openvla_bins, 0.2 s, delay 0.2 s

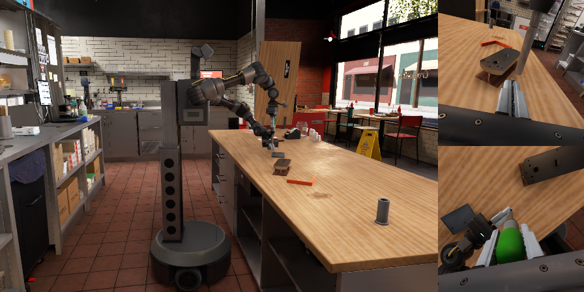R 360 -138 2006, 3 98 18, -40 18 -90, 35. L 364 19 2046, 1 41 -91, -100 0 -1, 2. Base. Camera 1272, 0 -98 -19

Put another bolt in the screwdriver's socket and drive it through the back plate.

127 131 128 128 129 126 0 128 127 128 128 128 128 0 128 128 128
